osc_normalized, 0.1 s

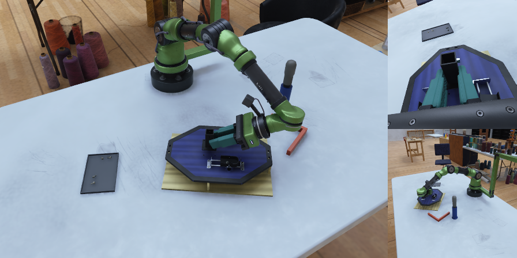R 457 -89 100, -51 -74 -43, -82 57 0, 23. Camera 1015 -469 768, -64 36 -68, 49 87 -1

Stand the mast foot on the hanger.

[-0.001, 0.001, -0.024, 0.000, 0.000, 0.000, 0.72]
